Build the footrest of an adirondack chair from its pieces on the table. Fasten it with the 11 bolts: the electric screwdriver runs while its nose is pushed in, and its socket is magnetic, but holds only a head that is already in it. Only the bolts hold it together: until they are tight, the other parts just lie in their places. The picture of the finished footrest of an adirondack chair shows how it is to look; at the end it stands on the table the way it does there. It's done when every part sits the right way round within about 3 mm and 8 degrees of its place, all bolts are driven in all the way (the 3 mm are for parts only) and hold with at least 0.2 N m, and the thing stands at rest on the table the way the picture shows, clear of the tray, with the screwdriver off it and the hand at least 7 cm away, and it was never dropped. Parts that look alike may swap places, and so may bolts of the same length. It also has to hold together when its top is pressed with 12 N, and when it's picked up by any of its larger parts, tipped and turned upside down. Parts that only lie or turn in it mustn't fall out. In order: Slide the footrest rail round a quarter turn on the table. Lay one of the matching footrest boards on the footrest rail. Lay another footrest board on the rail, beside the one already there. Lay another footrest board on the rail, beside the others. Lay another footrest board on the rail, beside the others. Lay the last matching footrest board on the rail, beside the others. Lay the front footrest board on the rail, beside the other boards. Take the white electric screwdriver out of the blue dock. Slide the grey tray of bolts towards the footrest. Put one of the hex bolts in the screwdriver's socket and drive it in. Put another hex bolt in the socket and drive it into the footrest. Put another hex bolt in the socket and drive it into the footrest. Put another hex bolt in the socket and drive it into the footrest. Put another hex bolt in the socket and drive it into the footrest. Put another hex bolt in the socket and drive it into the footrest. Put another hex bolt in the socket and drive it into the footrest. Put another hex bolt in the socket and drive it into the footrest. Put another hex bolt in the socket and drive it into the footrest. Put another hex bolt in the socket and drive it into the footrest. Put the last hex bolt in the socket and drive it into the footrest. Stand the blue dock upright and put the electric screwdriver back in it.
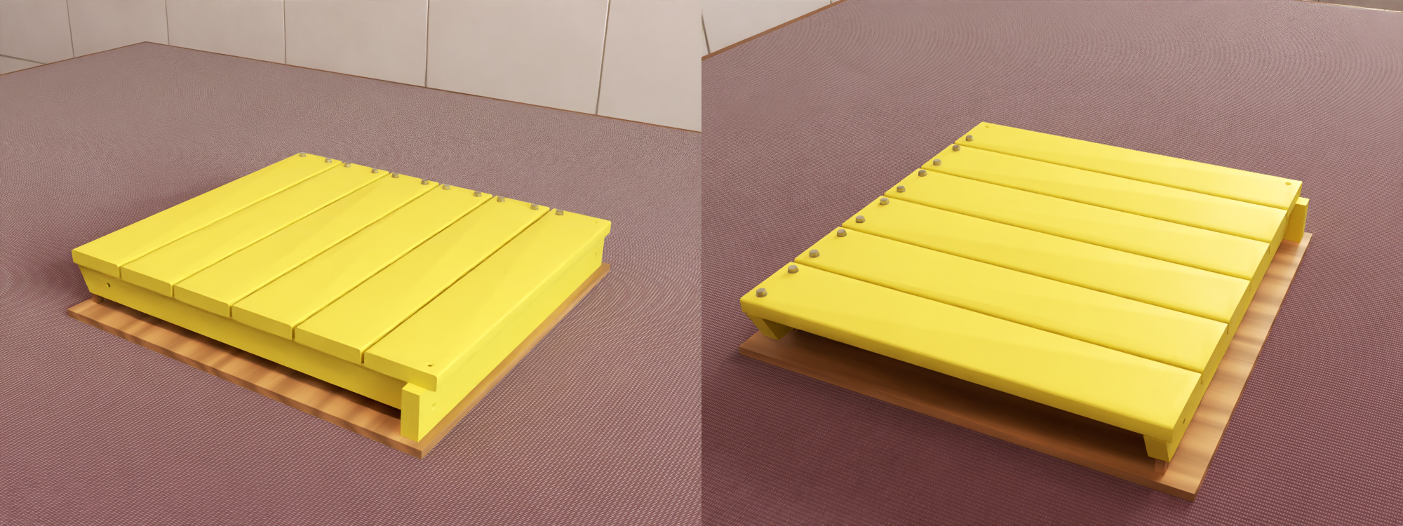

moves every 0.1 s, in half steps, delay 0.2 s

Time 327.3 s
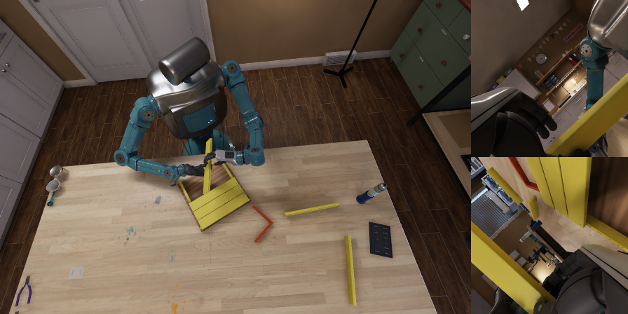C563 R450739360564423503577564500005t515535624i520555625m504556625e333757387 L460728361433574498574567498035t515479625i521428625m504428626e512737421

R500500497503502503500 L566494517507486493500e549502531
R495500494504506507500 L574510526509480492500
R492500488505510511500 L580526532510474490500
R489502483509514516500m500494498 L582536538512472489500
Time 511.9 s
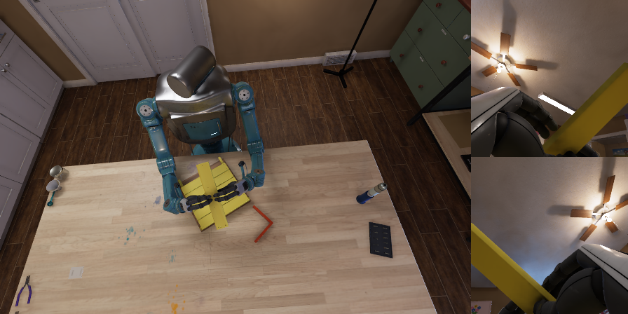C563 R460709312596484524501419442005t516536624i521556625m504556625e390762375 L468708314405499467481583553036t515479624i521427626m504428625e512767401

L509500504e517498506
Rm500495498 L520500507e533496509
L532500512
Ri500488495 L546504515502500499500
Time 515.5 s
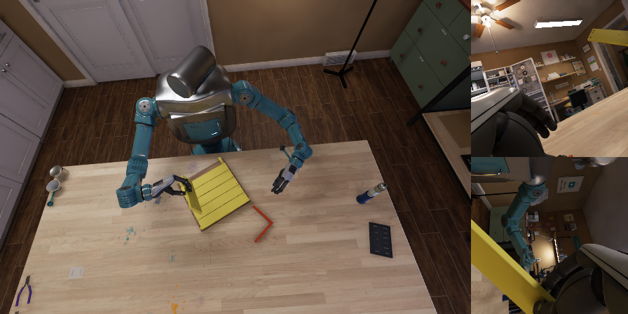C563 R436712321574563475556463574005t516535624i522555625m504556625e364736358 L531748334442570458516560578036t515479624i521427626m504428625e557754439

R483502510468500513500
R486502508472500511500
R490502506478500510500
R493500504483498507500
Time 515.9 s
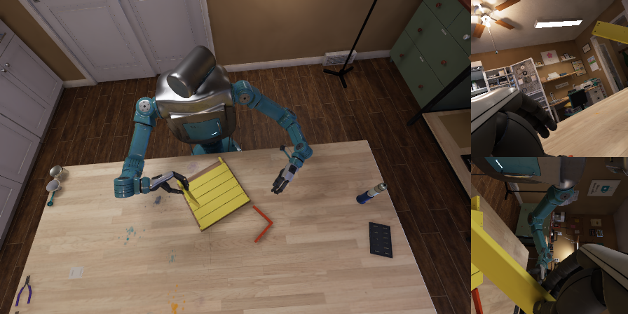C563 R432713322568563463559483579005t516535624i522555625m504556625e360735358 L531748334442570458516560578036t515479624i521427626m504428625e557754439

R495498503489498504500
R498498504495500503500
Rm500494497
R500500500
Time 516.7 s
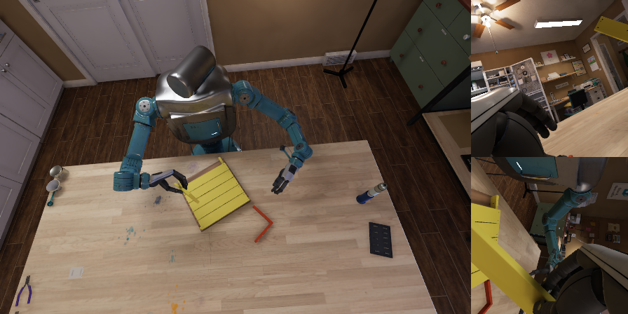C563 R431713323566562458559493580005t516535624i522555625m504556625e358734359 L531748334442570458516560578036t515479624i521427626m504428625e557754439

hold
hold
hold
Ri498488495
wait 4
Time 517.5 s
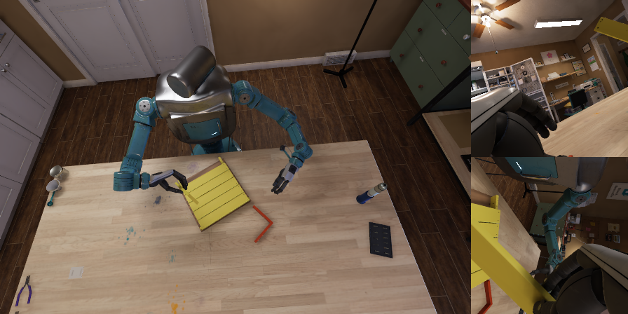C563 R431713323566562458559492580005t516535624i521556625m503556625e358734359 L531748334442570458516560578036t515479624i521427626m504428625e557754439

hold
Rm501495498
hold
hold
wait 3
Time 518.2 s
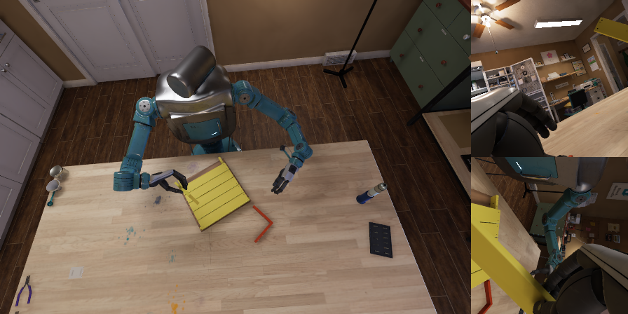C563 R431713323566562458559492580005t516535624i521556625m504556625e358734359 L531748334442570458516560578036t515479624i521427626m504428625e557754439

hold
hold
Rt501517494
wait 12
Rm500494497
hold
hold
hold
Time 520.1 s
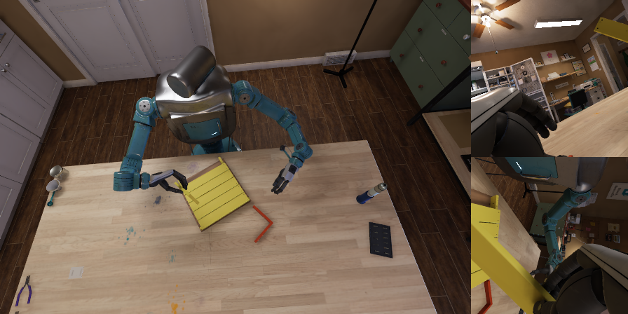C563 R431713323566562458559492580005t516535624i521556625m504556625e358734359 L531748334442570458516560578036t515479624i521427626m504428625e557754439

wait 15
Rt500517494
B496499503
B488497509
Ri499489495 B477494516
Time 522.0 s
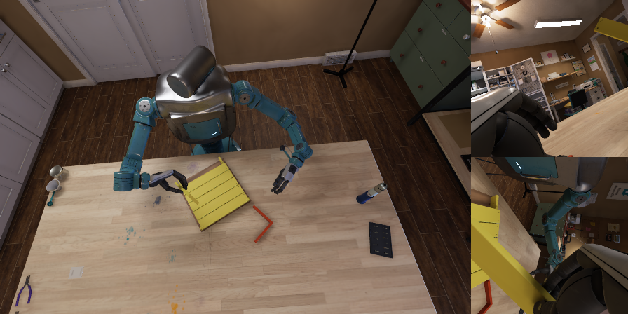C563 R431713323566562458559492581005t515535624i521555625m504556625e358734359 L531748335442570458515560578036t515479624i521427626m504428625e556754440

B466490523
B456487530
B449485536
B444484540
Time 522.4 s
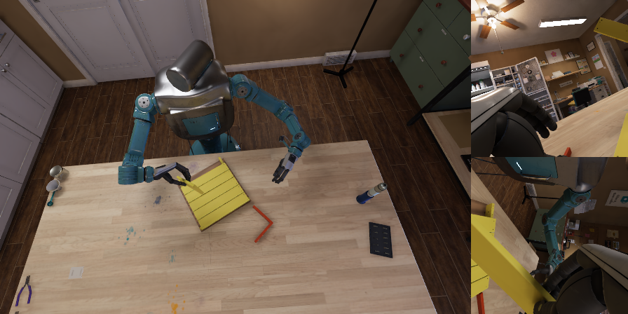C563 R435713336569562463553492584005t515535624i520556625m504556625e359734367 L533748354445570454510560579036t515479624i521427626m504428625e551754461

B440482543
B438481544
B438481544
B440483542
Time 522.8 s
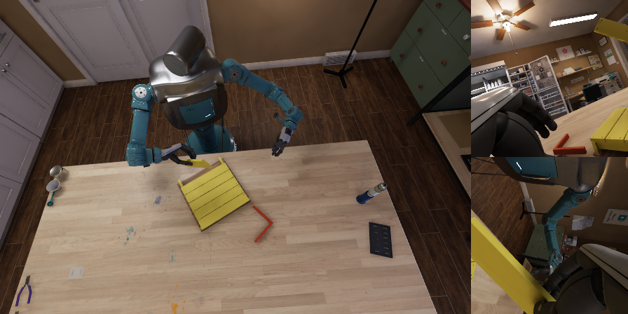C563 R438713362573562472542492591005t515535624i520556625m504556625e360734382 L534748393451569447500560580036t515479624i521427626m504428625e538754500

B444484540
B450485536
B458488530
B467491523
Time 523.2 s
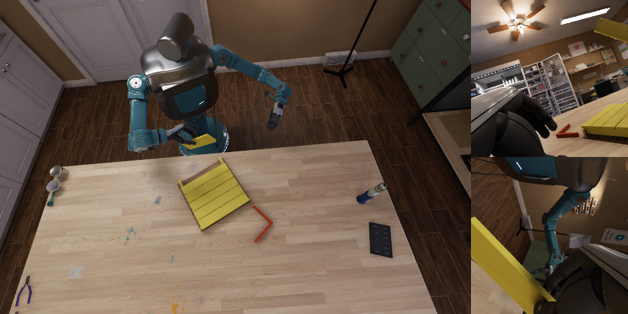C563 R439713387576562481530493595005t515535624i520556625m504556625e358734397 L530748429458569441490561579036t515479624i521427626m504428625e521754536

B477494516
B488497509
Ri500489496
hold
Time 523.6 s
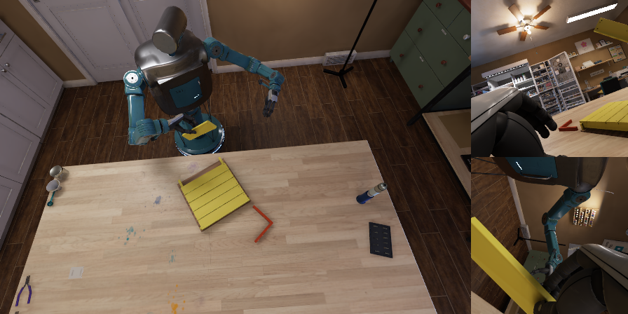C563 R438713397577562485525493596005t515535624i520556625m504556625e357734403 L526748444461569439486561578036t515479624i521427626m504428625e512754551

hold
hold
hold
hold
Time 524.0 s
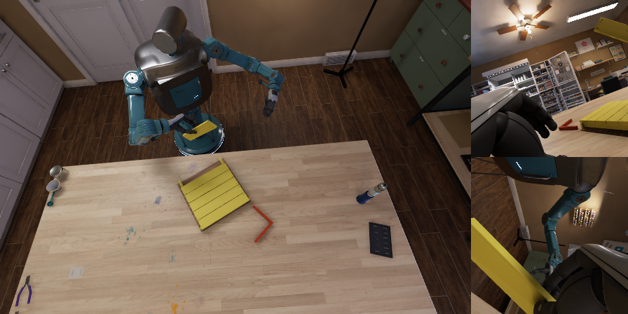C563 R438713397577562485525492596005t515535624i520556625m504556625e357734403 L527748444461570439486560578036t515479624i521427626m504428625e513754550

hold
hold
hold
hold
R500500500
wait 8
E490501
E465502
E432504
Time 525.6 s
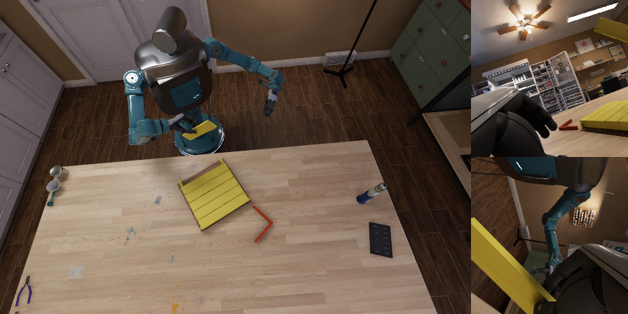C563 R438713397577562485525492596005t515535624i520556625m504556625e357734403 L527748444461570439486560578036t515479624i521427626m504428625e512754551

E399505
E375507
E363507
E366507
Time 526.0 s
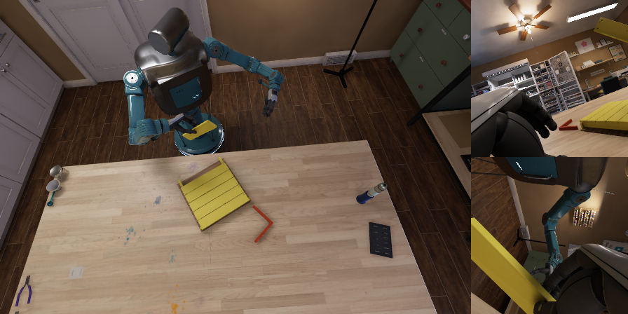C563 R438713397577562485525492596005t515535624i520556625m504556625e357734403 L527748444461570439486560578036t515479624i521427626m504428625e512754551

E383506
E413505
E449503
hold
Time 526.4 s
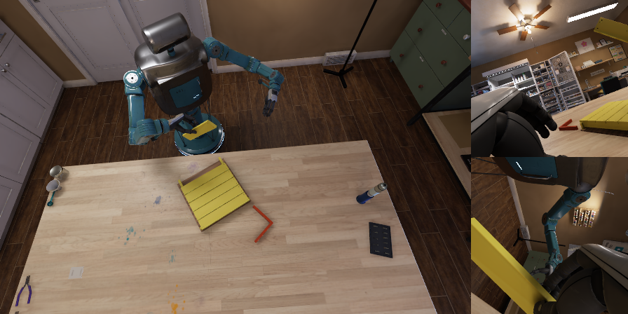C563 R438713397577562485525492596005t515535624i520556625m504556625e357734403 L527748444461570439486560578036t515479624i521427626m504428625e512754551

hold
hold
hold
hold
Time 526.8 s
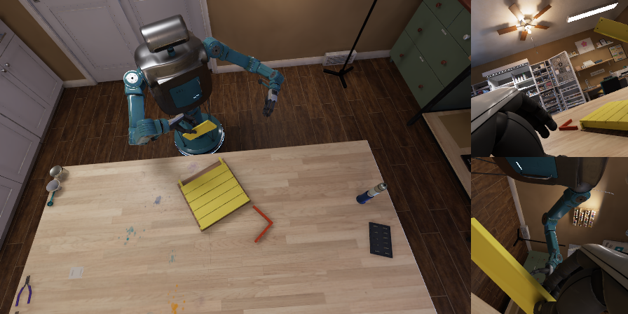C563 R438713397577562485525492596005t515535624i520556625m504556625e357734403 L527748444461570439486560578036t515479624i521427626m504428625e512754551

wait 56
Rt501516495
hold
hold
hold
hold
hold
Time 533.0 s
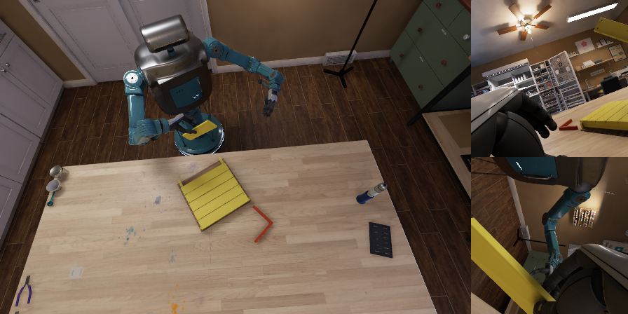C563 R438713397577562485525492596005t515535624i520556625m504556625e357734403 L527748444461570439486560578036t515479624i521427626m504428625e512754551

hold
hold
hold
Rt501517494
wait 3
R500502500497500501500
R499506497495500502500
R498512495489498504500
R498520490483498508500
R497528488477496511500
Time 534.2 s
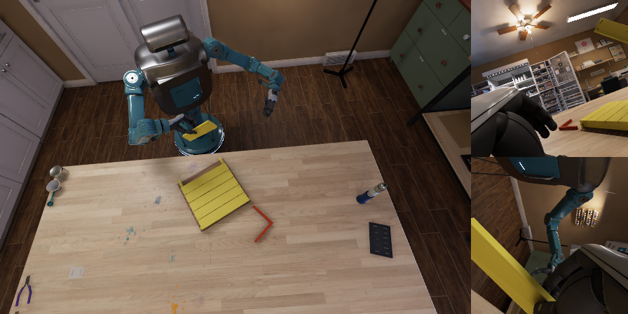C563 R438715396576563483525497597005t515535624i520556625m504556625e357734403 L527748444461570439486560578036t515479624i521427626m504428625e512754551

R495536487472496513500
R493540486469494514500
R494542484466494515500i500489496
R494544484466496515500
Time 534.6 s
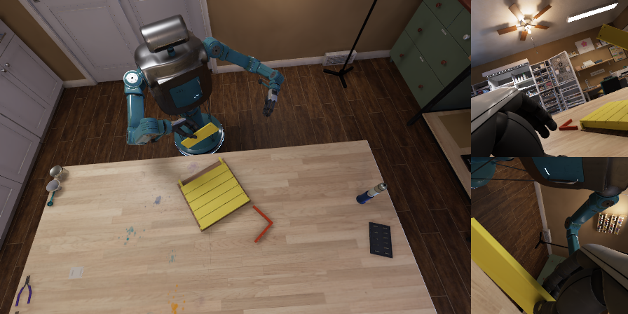C563 R437722393571565473521517596005t515535624i520556625m504556625e356733403 L527748444461570439486560578036t515479624i521427626m504428625e512754551

R494542484466496515500
R495544482466496515500
R497544483466494515500
R496546485466494515500
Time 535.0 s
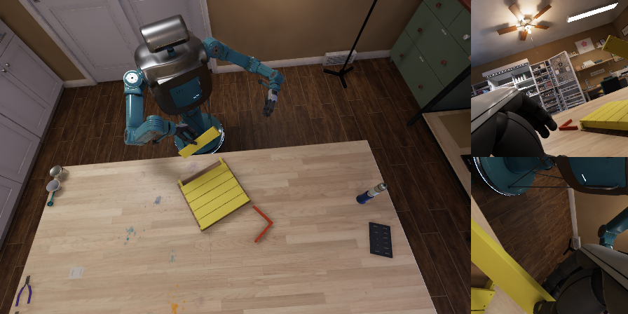C563 R436731389565564459515543589005t515535624i521555625m504556625e354733403 L527748444461570439486560578036t515479624i521427626m504428625e512754551

R494544484466496515500
R492546483466496515500
R492546483466496515500
R494546484466494515500
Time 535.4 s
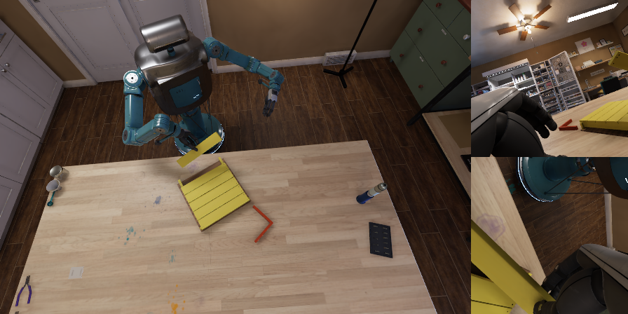C563 R435741384559560446505564576005t515535624i521555625m504556625e352734403 L527748444461570439486560578036t515479624i521427626m504428625e512754551

R495546482466494515500
R495546482466496517500
R494546484466496515500
R494546484466496515500
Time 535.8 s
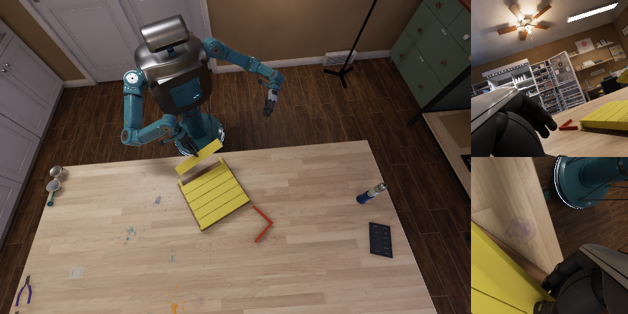C563 R433752380554550433493583556005t515535624i521555625m504556625e350736404 L527748444461570439486560578036t515479624i521427626m504428625e512754551

R492548483469496514500
R495548487472496513500
R496548489477496511500t502517494m501493497
R497546492483496508500
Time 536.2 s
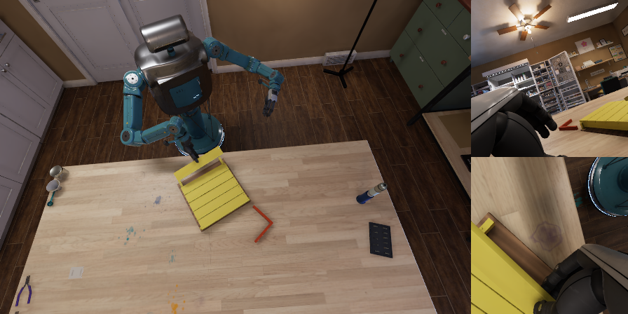C563 R432760376552541425483591538005t515535624i521555625m504556625e348739405 L527748444461570439486560578036t515479624i521427626m504428625e512754551

R497542492489498504500
R497532497495500502500
R498522499
R500510500
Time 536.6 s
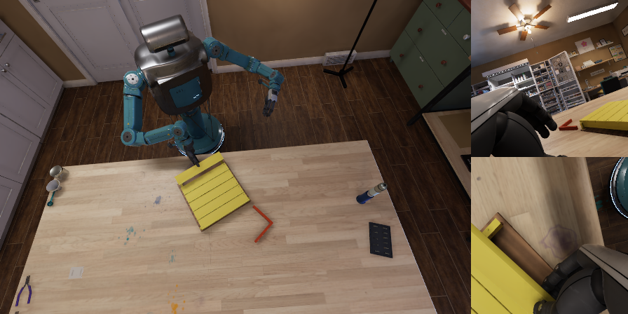C563 R431770375552536422479593529005t515535624i521555625m505556625e346742407 L527748444461570439486560578036t515479624i521427626m504428625e512754551

R500502500
hold
hold
hold
hold
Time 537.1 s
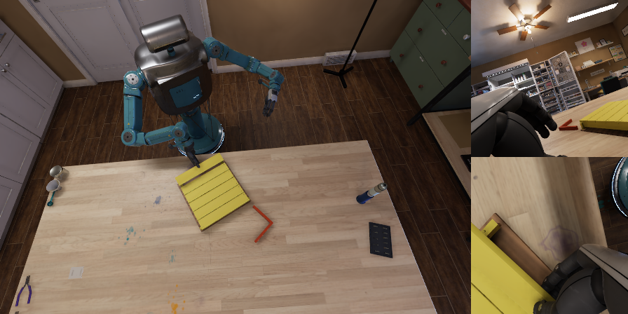C563 R431770375552536423479593530005t515535624i521555625m505556625e346743407 L527748444461570439486560578036t515479624i521427626m504428625e512754551

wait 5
Rt503517494
hold
hold
Rt502517494
hold
hold
